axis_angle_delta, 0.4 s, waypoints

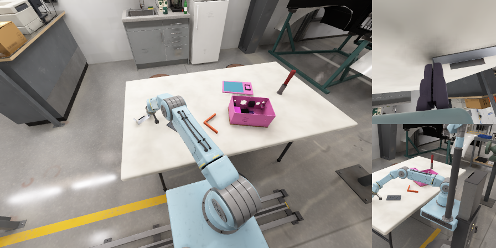R 783 256 783, 41 28 -87, -54 84 1, 0. Base. Camera 14 165 1564, 61 -16 -78, -25 -97 0

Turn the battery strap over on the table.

position: -1.1 0.0 2.2; rotation: 0.58 0.65 -0.48 7.1
base: 0.0 0.0 0.0
